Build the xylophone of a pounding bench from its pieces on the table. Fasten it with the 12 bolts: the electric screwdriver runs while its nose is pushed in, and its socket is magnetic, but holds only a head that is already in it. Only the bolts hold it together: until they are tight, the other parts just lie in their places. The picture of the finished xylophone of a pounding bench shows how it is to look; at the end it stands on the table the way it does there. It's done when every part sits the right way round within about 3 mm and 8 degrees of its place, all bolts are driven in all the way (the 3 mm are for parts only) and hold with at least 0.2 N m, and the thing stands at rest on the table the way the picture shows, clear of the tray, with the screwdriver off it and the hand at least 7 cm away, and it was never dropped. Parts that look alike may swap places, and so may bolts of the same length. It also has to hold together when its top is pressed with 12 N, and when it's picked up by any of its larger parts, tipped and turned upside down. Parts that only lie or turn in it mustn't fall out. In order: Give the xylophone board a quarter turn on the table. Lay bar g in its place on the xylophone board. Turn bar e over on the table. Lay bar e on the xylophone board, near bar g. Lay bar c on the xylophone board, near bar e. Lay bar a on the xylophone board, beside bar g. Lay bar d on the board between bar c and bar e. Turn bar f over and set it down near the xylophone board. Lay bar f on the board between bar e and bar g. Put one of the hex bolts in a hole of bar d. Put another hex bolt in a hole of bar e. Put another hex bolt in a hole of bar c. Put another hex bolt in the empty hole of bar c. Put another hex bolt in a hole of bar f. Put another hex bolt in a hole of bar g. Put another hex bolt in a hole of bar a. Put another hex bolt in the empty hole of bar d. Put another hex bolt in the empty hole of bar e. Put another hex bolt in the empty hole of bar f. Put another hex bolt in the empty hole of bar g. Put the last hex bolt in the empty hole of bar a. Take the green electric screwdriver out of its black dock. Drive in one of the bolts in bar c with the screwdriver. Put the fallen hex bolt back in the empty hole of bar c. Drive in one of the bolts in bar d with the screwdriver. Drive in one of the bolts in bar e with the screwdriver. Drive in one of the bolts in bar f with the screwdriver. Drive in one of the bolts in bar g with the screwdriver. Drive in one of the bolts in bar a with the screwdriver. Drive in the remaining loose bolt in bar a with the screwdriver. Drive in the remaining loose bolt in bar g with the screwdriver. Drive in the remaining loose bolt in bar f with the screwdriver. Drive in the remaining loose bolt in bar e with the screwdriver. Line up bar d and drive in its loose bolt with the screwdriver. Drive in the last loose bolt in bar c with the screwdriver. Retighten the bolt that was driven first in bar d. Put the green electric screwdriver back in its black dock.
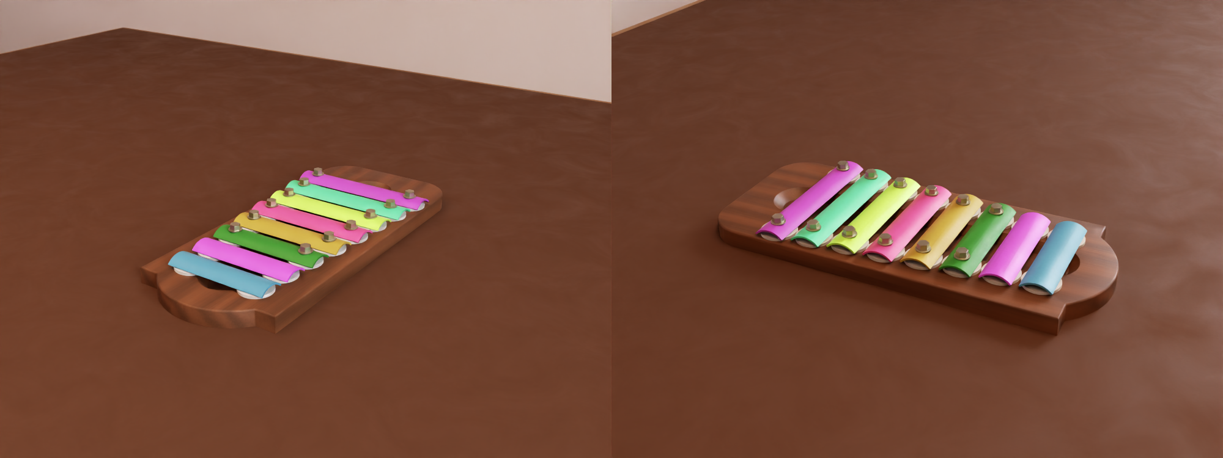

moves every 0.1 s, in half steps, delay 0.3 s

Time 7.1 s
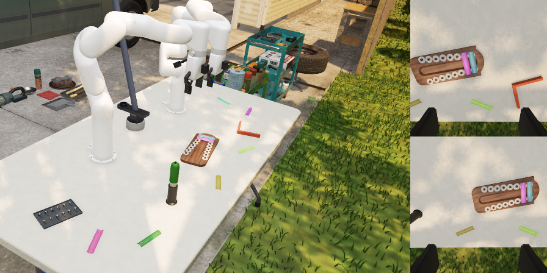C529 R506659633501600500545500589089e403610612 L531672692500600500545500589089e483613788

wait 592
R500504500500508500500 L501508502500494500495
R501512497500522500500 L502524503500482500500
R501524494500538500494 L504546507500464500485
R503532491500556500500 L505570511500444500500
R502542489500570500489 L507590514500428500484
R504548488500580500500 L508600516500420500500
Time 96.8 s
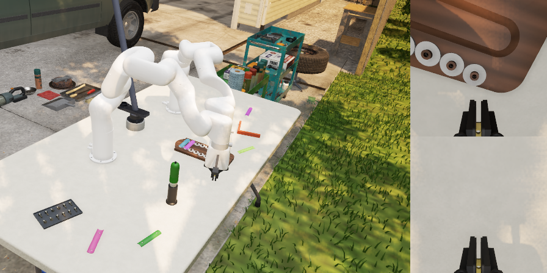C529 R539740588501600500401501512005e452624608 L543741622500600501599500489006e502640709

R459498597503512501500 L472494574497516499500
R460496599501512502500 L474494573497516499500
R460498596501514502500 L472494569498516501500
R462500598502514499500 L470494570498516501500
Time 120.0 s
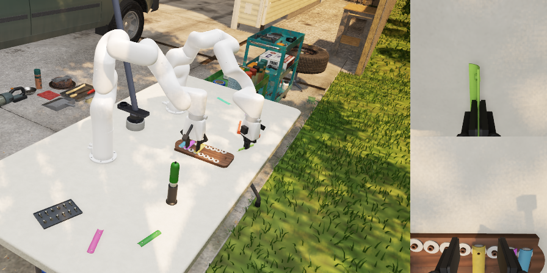C529 R513732633500600501409500541045e427612620 L585746671500600500563500422001e516628728

hold
hold
hold
hold
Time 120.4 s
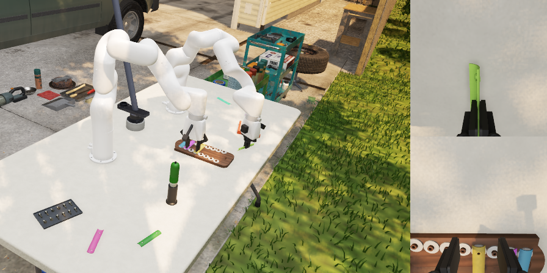C529 R513732633500600501409500541045e427612620 L585744671500600500563500422001e515628728

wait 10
L500488500
L500472500
L503458493493494493500
L504462488484488487500
L506474479477482479500
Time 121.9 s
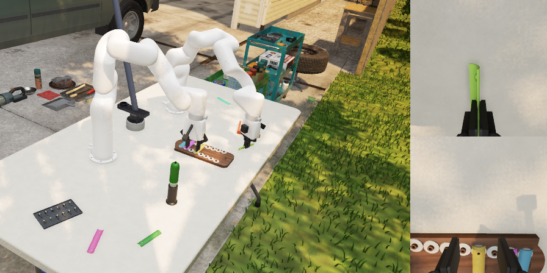C529 R513732633500600501409500541045e427612620 L585744671500600500563500422001e515627728

L509488477472478473500
L505500475470476469500
L506504477471476467500
L507506478472476466500
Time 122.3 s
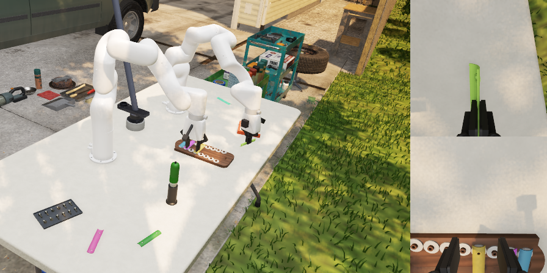C529 R513732633500600501409500541045e427612620 L586736668509599490568487428001e511623732

L507508478474474464500
L506512477476476463500
L507514478478480464500
L504526488485484469500
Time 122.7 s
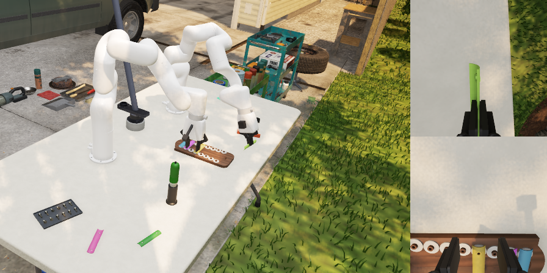C529 R513732633500600501409500541045e427612620 L587736664534591475573458446001e506622731

L503530493489490476500
L502532499493496483500
L500526500
L499518498498500497500
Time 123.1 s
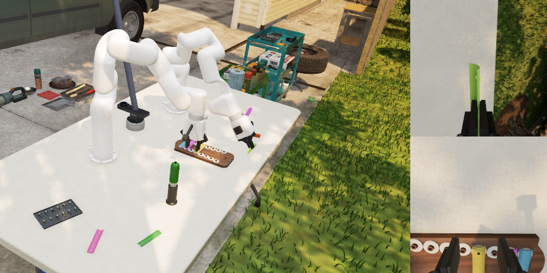C529 R513732633500600501409500541045e427612620 L588739660558575469567434465001e499630717

L502510499499500498503
L499508503
L496504501500500500506
L492502503501500502500
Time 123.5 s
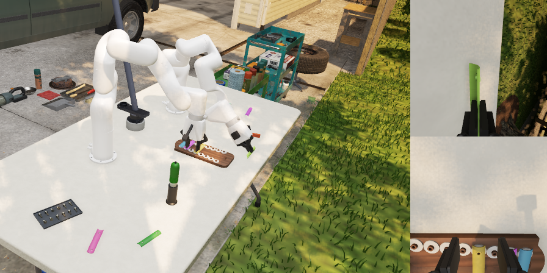C529 R513732633500600501409500541045e427612620 L588744659564570468562428469001e499636711

L491502504502500503503
L491502504503500508500
L492504506506500513500
L492500506507500514500
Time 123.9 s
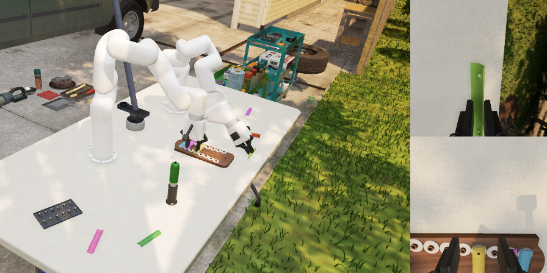C529 R513732633500600501409500541045e427612620 L588745660564570468563429468012e499637710

L487500506508500516500
L487498506509500518500
L489492505509500518505
L495478503512500521500
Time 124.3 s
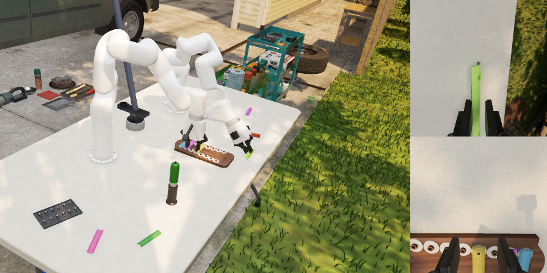C529 R513732633500600501409500541045e427612620 L586746661558576470568435466015e499633713

L498466501513500527507
L500462500513500527500
L497470502513500523500
L498482501507500514500
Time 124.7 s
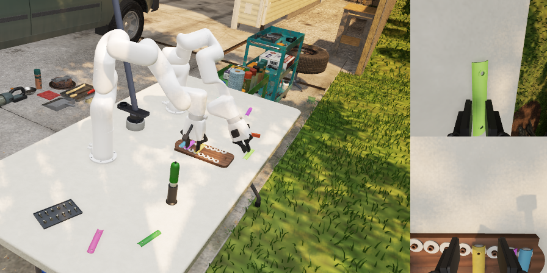C529 R513732633500600501409500541045e427612620 L584744662548585476575447462017e499628718

L500492500
hold
hold
hold
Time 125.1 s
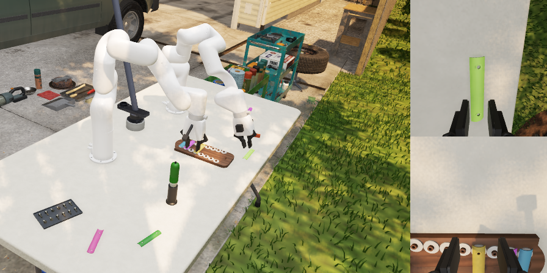C529 R513732633500600501409500541045e427612620 L583738662534592483582462458022e499624724

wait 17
R508500502 L503498505501500502505
R526502502 L512498514504500507500
R549502506500500500503 L525496527507500514509
R573504509500502500503 L536496543512500526500
